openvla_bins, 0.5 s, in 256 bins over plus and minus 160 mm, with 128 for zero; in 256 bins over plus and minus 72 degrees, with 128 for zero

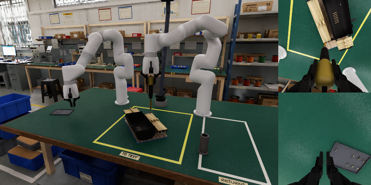R -492 85 1258, 6 97 22, -95 12 -29, 8. L 74 -75 1079, 2 96 29, -100 0 5, 35. Camera 530, -2 -95 -30

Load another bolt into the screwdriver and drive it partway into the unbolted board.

62 134 136 158 159 141 26 128 128 128 128 128 128 0
